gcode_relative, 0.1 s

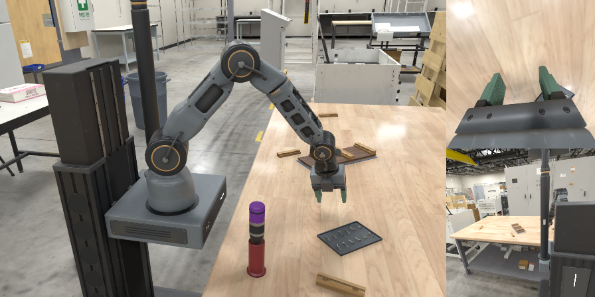R 523 156 51, 22 21 -95, 97 -15 19, 63. Base. Camera 433 -851 616, -23 90 -38, 97 23 -3

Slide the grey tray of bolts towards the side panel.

G91 G1 X9.0 Y-21.7 Z-0.6 A1.4 B1.4 C-6.9 S63.1
